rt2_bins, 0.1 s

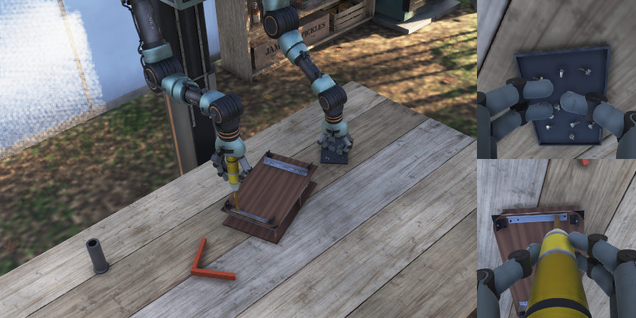R 496 -258 979, -1 1 -100, -93 -36 0, 24, tips 0 -22 145, 12 19 146, -12 20 147. L 463 213 789, 1 11 -99, -84 -53 -6, 6, tips 0 12 130, 12 -11 131, -12 -11 131. Base. Camera 1488 -938 2012, -63 45 -63, 63 77 -8

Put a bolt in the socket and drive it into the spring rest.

0 128 128 127 128 128 128 205 128 128 128 128 128 128 128 127 128 128 128 128 128 128 128 243 128 128 128 128 128 128 128 128 128 128 128 128
